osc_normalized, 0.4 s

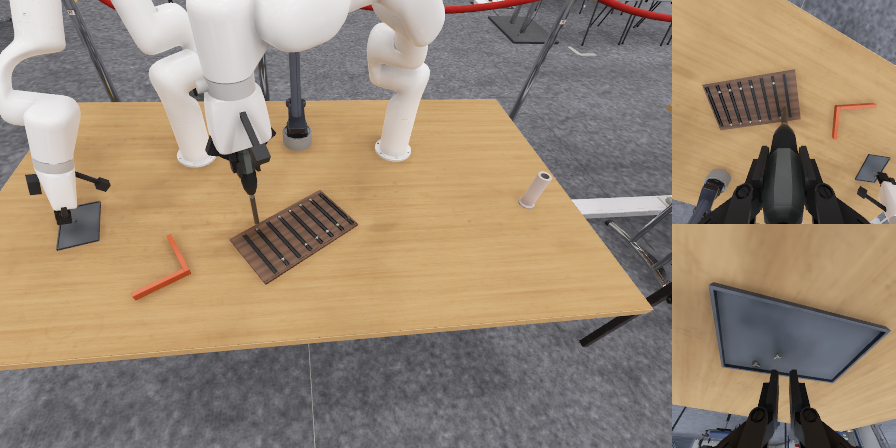R 343 -616 807, 17 -30 -94, 87 50 0, 11. L 472 -109 1073, -1 0 -100, 43 -90 -1, 30. Camera 1005 -18 1514, -63 11 -77, 11 99 6

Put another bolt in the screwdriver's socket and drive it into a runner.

[-0.011, -0.005, 0.006, 0.025, -0.006, -0.166, 0.75, 0.000, 0.000, 0.000, 0.000, 0.000, 0.000, 1.00]
